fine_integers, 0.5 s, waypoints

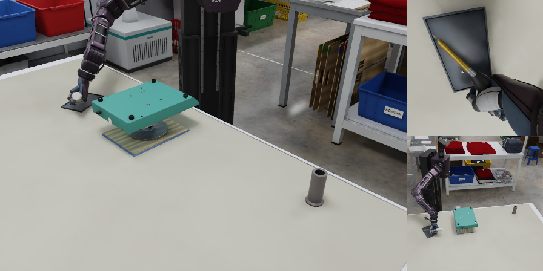R 228 -641 39, 9 -92 -38, 28 39 -88, 0, tips 29 53 86, 16 31 58, 5 30 58, -7 26 54, -18 25 52. Base. Camera 1664 -489 705, -83 22 -51, 25 97 1
22839,-64054,3902,2643,24173,-15932,0,2929,5349,8631,1647,3086,5805,517,2977,5785,-715,2643,5416,-1809,2537,5196,0,0,0

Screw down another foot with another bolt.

21039,-63650,3902,3310,24336,-16186,0,2875,5617,8533,1694,3881,4903,417,3976,4884,-915,3643,4415,-1769,3328,3801,-11,-2,0
